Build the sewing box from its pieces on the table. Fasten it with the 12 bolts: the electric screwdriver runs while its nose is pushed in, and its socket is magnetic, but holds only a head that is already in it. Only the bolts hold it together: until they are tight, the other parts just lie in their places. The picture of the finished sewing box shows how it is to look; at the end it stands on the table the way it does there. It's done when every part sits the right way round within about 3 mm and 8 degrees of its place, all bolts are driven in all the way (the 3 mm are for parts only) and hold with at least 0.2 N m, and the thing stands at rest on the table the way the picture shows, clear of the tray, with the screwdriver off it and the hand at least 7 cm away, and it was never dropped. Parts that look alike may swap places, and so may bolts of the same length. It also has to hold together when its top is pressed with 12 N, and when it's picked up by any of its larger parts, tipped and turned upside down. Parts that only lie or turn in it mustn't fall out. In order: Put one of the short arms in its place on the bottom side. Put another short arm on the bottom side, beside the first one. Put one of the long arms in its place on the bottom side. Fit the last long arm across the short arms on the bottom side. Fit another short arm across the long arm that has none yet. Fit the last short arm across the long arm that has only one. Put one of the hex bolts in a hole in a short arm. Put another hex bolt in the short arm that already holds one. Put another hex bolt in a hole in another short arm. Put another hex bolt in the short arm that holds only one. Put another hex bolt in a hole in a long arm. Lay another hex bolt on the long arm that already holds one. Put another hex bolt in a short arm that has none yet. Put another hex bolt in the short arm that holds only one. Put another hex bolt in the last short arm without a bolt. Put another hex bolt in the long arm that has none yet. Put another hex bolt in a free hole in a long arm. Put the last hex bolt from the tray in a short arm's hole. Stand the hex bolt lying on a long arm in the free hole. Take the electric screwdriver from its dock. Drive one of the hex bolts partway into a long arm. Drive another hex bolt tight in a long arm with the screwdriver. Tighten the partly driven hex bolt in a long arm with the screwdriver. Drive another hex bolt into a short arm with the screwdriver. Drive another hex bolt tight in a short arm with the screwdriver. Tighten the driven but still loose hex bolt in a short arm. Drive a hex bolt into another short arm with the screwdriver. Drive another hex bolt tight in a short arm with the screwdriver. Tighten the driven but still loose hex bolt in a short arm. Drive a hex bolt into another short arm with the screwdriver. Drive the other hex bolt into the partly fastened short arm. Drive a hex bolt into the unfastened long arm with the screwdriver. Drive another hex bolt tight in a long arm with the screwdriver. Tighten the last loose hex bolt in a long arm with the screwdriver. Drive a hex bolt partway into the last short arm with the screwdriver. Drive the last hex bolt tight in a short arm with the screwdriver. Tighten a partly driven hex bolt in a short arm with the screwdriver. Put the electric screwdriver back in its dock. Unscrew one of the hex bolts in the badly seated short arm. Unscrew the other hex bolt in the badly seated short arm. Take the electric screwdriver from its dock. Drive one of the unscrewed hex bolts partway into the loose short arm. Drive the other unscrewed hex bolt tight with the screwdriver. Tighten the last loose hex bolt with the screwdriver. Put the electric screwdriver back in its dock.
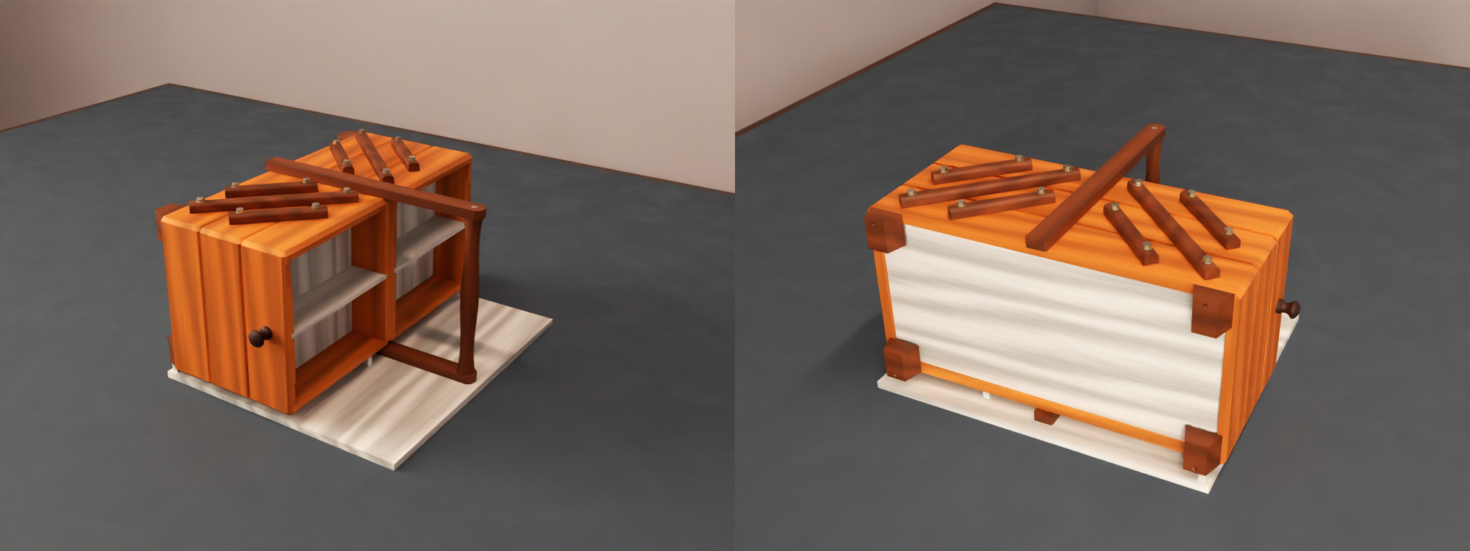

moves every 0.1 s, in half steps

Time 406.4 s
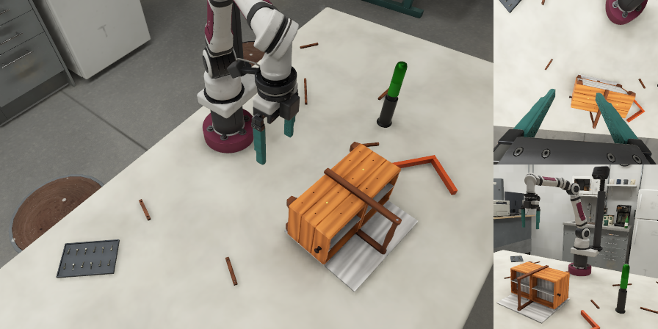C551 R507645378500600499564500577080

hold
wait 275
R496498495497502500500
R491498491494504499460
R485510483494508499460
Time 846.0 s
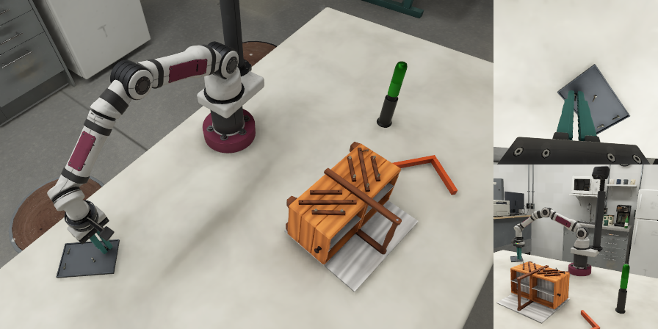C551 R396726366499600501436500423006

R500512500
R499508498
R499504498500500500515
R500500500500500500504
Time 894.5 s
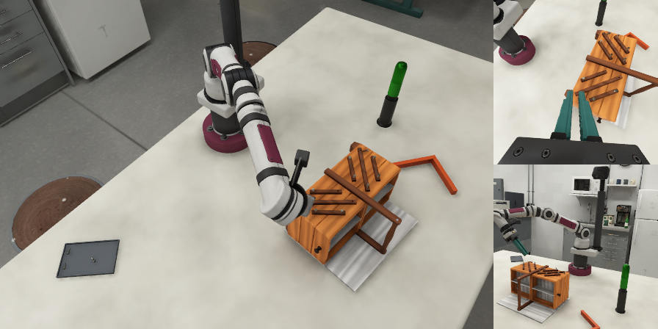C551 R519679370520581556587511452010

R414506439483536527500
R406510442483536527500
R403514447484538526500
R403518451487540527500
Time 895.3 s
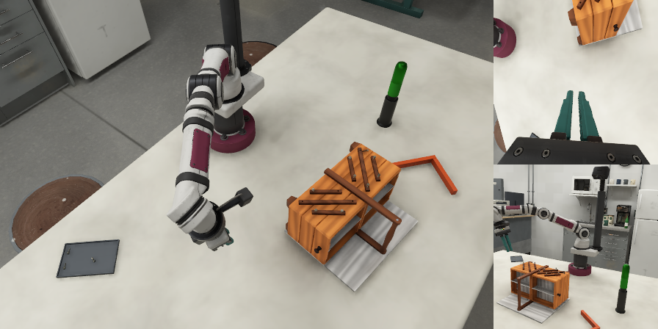C551 R478686349511595529539523411010

R392530477491540521500
R392532480492540520500
R392532487492540520500
R390530495492540520500
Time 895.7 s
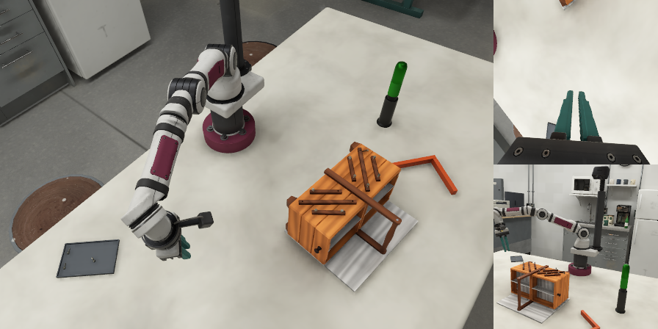C551 R454692345505598521508521403010

R392530501494540519500
R394534503494540519500
R396536506494540519500
R398536512495540516500
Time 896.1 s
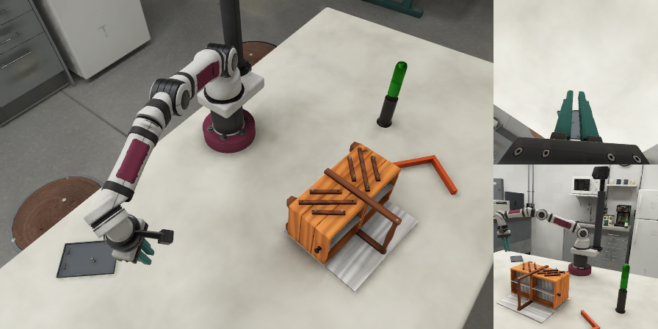C551 R432699346498599517477516404010

R394536517495538516500
R394536520495538516500
R397536525493538515500
R401540530495538514500
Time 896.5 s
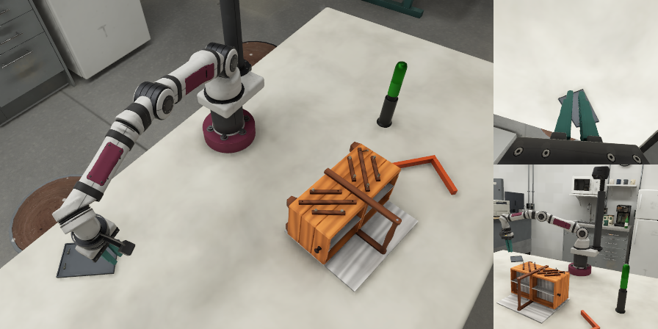C551 R410706350493599514449508414010

R406546531495536514500
R415550529497532512500
R432550525497526510500
R450548519497520507500
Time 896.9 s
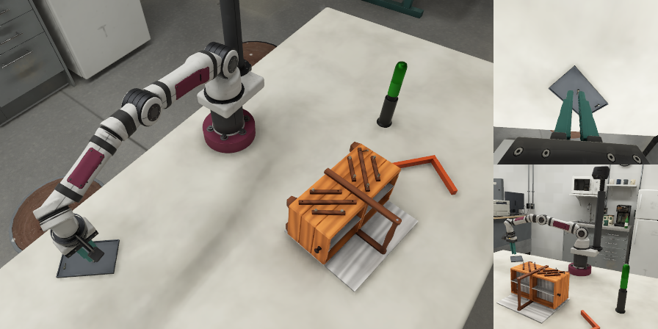C551 R392716356489598514430502429010

R471538514499512506500
R487528509500506503500
hold
hold
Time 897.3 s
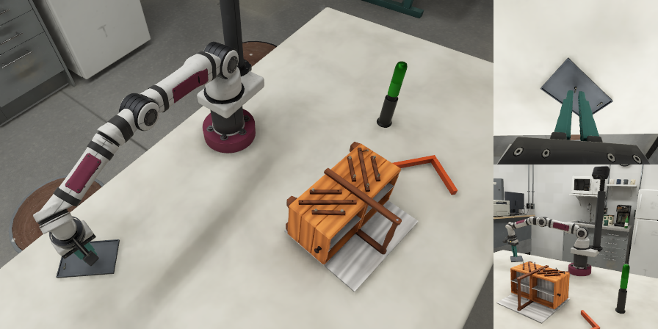C551 R388722358488598514425500433010

R500502500
hold
hold
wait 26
R500502500
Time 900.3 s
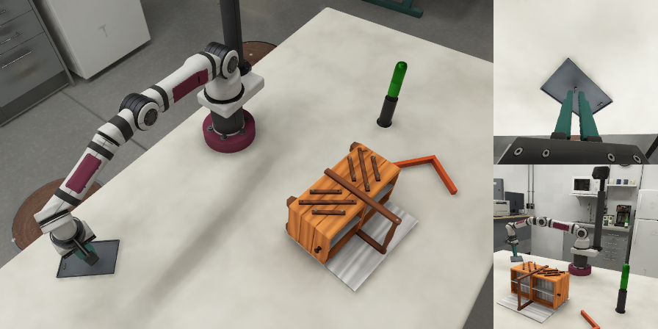C551 R388722358488598514426500433010

R501508502500502500500
R503516500
R502524499501502502500
R502522499
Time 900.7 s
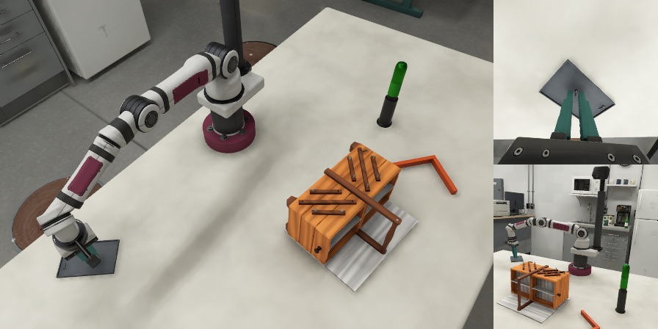C551 R388726358487598514425500434010

R500516500498502501500
R500508500
R500502500500500500500
R500500500
